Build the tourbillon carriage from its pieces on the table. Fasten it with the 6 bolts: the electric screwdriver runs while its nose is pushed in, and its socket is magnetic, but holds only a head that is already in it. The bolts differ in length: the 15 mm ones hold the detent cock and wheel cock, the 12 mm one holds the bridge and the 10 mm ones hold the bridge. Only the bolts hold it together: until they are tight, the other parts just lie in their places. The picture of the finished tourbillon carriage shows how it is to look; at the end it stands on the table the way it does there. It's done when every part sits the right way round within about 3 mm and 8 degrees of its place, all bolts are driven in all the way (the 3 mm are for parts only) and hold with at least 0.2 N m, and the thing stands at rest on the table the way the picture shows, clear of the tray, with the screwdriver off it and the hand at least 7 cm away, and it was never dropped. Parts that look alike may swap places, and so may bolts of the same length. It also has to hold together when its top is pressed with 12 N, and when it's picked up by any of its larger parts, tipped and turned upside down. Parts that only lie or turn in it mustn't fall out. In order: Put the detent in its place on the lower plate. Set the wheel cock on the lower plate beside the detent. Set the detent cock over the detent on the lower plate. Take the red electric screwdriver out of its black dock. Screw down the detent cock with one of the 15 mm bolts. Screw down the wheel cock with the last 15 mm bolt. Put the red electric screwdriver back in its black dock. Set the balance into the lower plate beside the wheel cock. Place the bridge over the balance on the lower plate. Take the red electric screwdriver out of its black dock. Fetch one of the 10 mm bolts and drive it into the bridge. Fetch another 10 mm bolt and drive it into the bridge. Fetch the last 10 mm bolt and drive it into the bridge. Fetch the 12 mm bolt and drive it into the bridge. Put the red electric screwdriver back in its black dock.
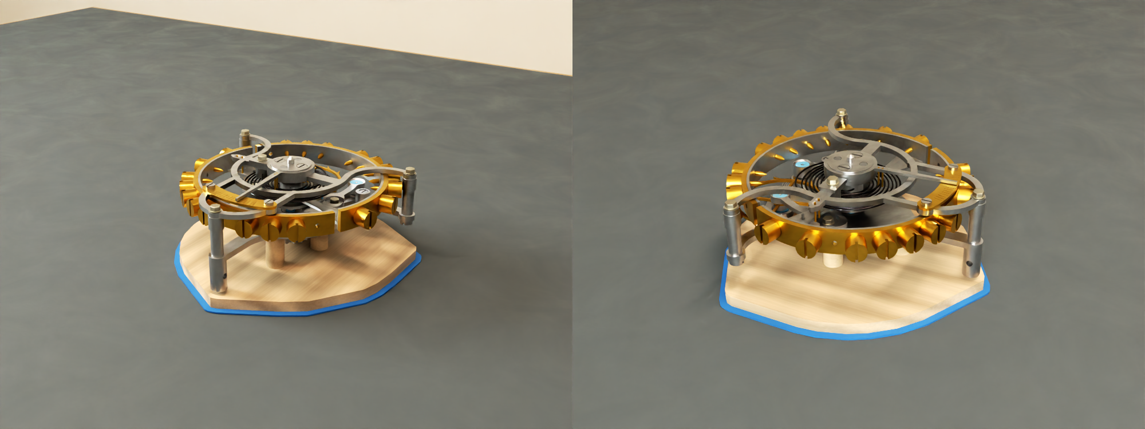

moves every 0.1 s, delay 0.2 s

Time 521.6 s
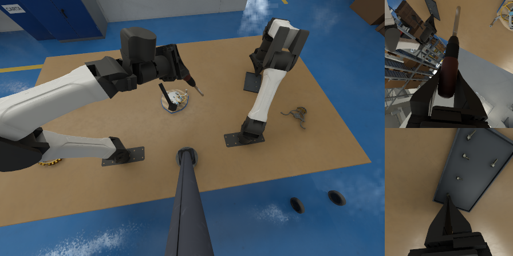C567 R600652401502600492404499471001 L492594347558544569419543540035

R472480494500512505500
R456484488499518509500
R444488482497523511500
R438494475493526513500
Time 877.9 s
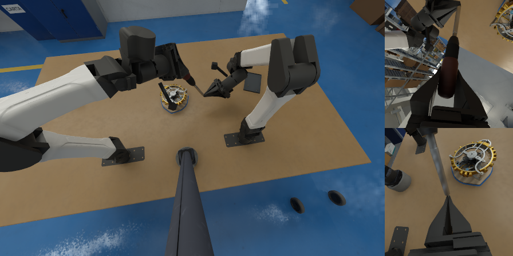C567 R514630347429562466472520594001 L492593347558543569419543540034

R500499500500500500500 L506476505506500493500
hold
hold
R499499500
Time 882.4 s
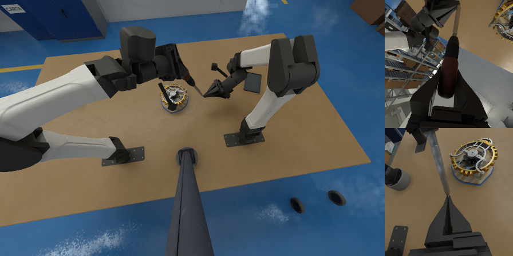C567 R515632347430562466471519594001 L492594347557544569419543540034

hold
hold
hold
hold
R501502500
hold
R501502500500500500500
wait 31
R500500500
R498497500
R497496501
R497495501
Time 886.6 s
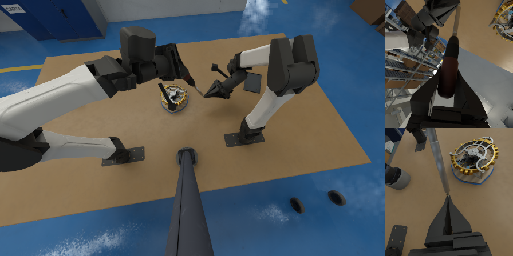C567 R515632347429562466471519594001 L492594347557544569419543540034

R497494501
hold
R498496501
R498496501
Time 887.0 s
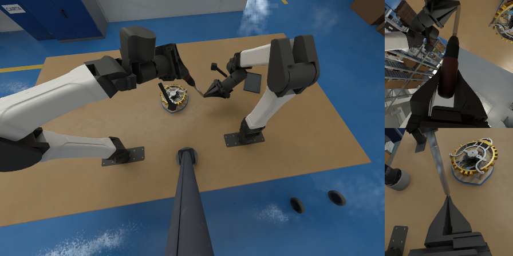C567 R514631347430562466471519594001 L492594347557544569419543540034

R498494501500501502500 L507475505
R497493500500501503500 L507478504506500493500
R496492500 L506480504505500493500
hold
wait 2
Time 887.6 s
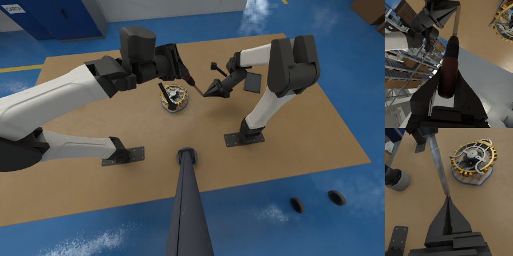C567 R514631348430563466472519594001 L492594347558544569419543540034

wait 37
R497492500
R498492501
R498492501
R499492501
hold
R499492501501501503500
hold
hold
hold
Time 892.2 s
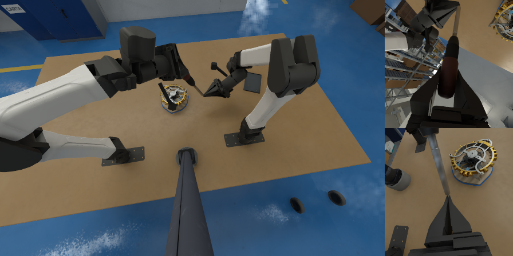C567 R515630348430563467472518594001 L492594347558544569419543540034

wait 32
R495490500499501505500 L506486502503501495500
R492486500499501507500 L507492500501502496500
R490480501498502510500 L508499497499502497500
R487473502498502513500 L509506494497503499500
R483462502497503518500 L508521489492505502500
R479452504496505523500 L508536483488506506500
R483463503497504517500 L508522488492504503500
R491482503499502509500 L508498497499502497500
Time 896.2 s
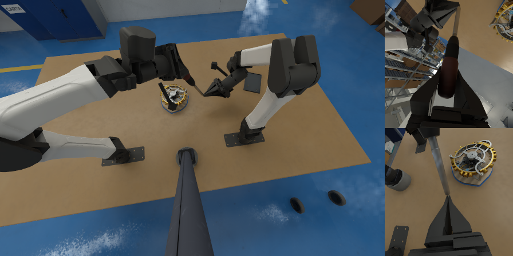C567 R514629347429561466471519594001 L492594347558544568419543540034

R496492502501500504500 L507485502503501494500
R499498501501500501500 L507477504506500493500
R499499500501500500500 L507475505507500493500
R499499500
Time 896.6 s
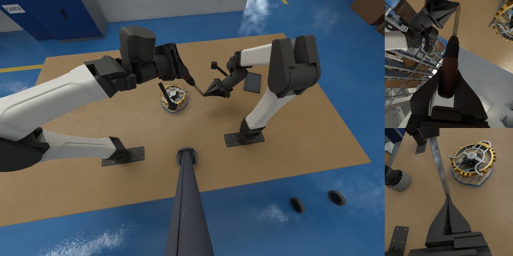C567 R514630348429562466472519594001 L492593347557544569419543540034

hold
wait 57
R499499500500500501517
hold
hold
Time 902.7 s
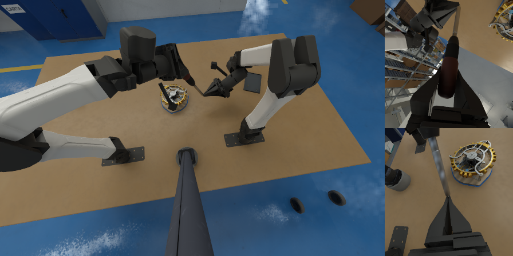C567 R514630348430563467472518594006 L492593347557544569419543540034

hold
R500499500 L505473505
R500499501500500500500 L503469505507500493500
L500466504508502495500
L494464503508504499500
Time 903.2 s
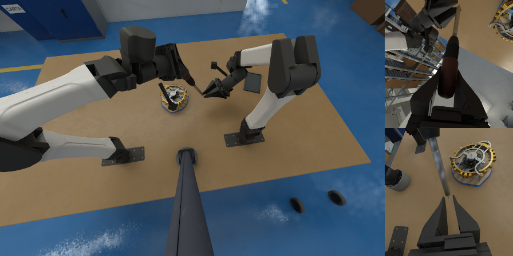C567 R514630348429563467472518594018 L492593347557544569419543540034

R501498502 L486464501509508506500
R503496502 L479466499509512513500
R502494501498499500500 L474470496509515517500
R500493498495498500500 L472474494508518519500
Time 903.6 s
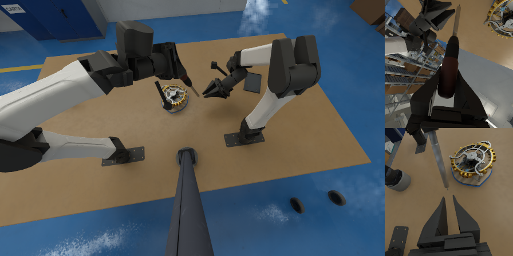C567 R514629348429563467472518594018 L487592346556550566417533546034

R493493492490496501540 L475480493507517517500
R484494484484493501540 L481486495507515513500
R473495474478490500540 L488490499506511507500
R464497465473488499521 L495493503506506502500
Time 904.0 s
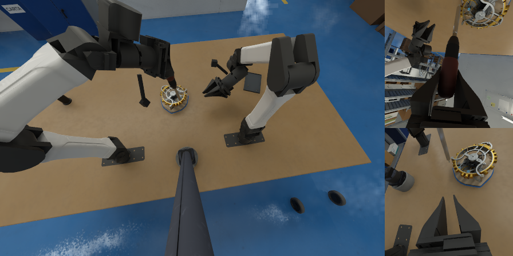C567 R513627346430559460469525592043 L476590342553565555423509563034

R462498462472489497500 L500492506
R463501463473490496500 L503492507
R469502470478492495500 L504490507
R476502477484494496500
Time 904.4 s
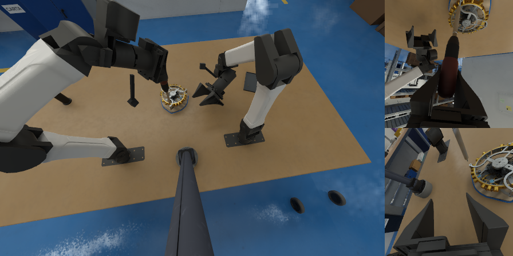C567 R502626334438544435458552574075 L472593340551569551427503569034

R484502485490496497500 L506485507
hold
hold
R498500500
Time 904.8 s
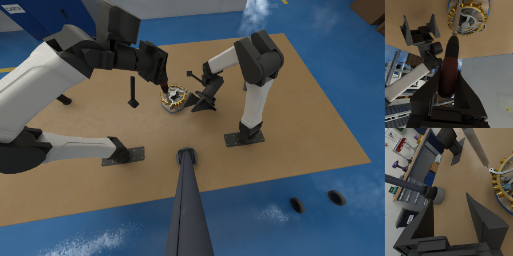C567 R495626327445534423455565561075 L472594340551570551427503569034

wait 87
L505485507
L505486508
L505487508
L505487509
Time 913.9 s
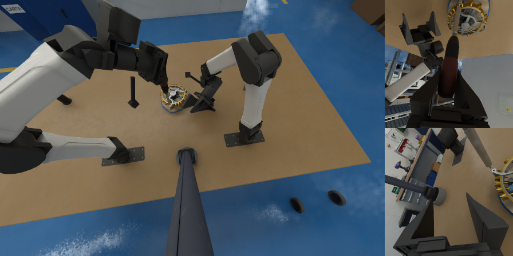C567 R494626326446533423455566560075 L472595340551570551427503569034

L505488508
L505488508506500495500
L505488507
L505489507506500496500
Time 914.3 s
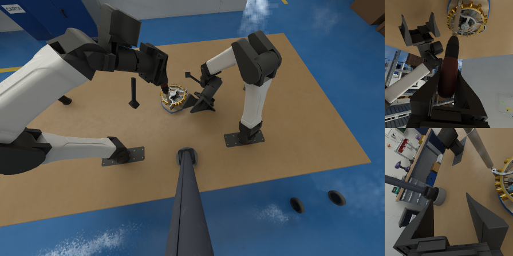C567 R494626326446533423455566560075 L472596340551570551427503569034

L505491508505500497500
L506489510
L508487510
L508486512506500495500
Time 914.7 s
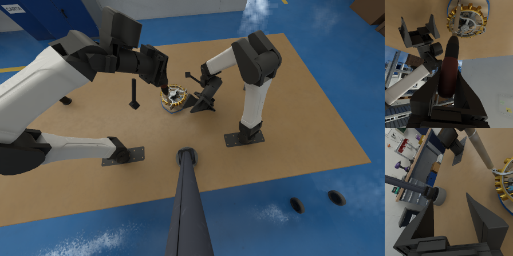C567 R494626326446533423455566560075 L472597340551570550427503569034

L509486512
hold
hold
L508486512
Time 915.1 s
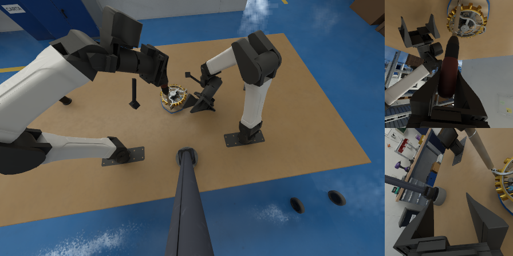C567 R494626326446533423455566560075 L472597340551570550427503569034

hold
hold
hold
hold
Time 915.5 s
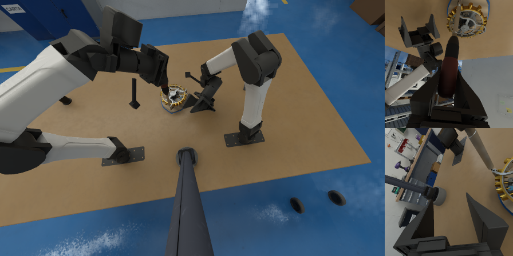C567 R494626326446533423455566560075 L472597341551570550427504569034

hold
hold
hold
hold
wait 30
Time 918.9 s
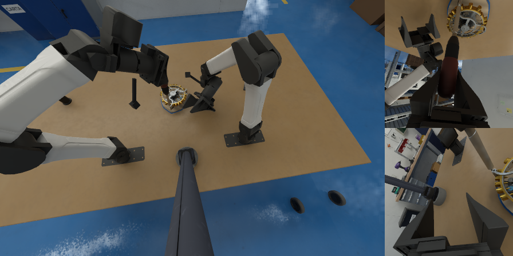C567 R494626326446533423455566560075 L472597341551570550427504569034

hold
hold
hold
hold
hold
hold
hold
hold
hold
hold
hold
hold
hold
hold
hold
hold
hold
hold
hold
hold
L507488512506500496500
L504490512506499497500
hold
L505491511
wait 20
